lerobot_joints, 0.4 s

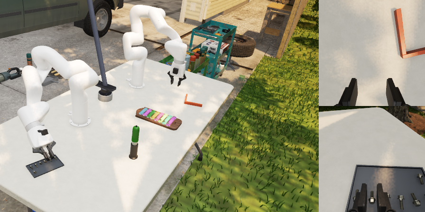R joints -9 -73 -120 157 -35 13 -83, 164 -680 32, 83 -25 -50, -29 -96 0, 15. L joints 29 -23 -24 151 -12 50 107, 390 301 150, 0 0 -100, 100 4 0, 45. Camera 1058 -1475 1010, -35 80 -49, 88 46 12
{"right_j1.pos": -9.2, "right_j2.pos": -72.5, "right_j3.pos": -119.6, "right_j4.pos": 157.0, "right_j5.pos": -35.4, "right_j6.pos": 13.4, "right_j7.pos": -82.9, "right_grip.pos": 17, "left_j1.pos": 28.7, "left_j2.pos": -22.8, "left_j3.pos": -23.7, "left_j4.pos": 151.3, "left_j5.pos": -11.7, "left_j6.pos": 50.2, "left_j7.pos": 106.5, "left_grip.pos": 50}

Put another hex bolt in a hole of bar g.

{"right_j1.pos": -8.8, "right_j2.pos": -72.8, "right_j3.pos": -120.2, "right_j4.pos": 156.8, "right_j5.pos": -35.6, "right_j6.pos": 13.1, "right_j7.pos": -83.2, "right_grip.pos": 9, "left_j1.pos": 28.7, "left_j2.pos": -22.8, "left_j3.pos": -23.6, "left_j4.pos": 151.3, "left_j5.pos": -11.7, "left_j6.pos": 50.2, "left_j7.pos": 106.6, "left_grip.pos": 50}
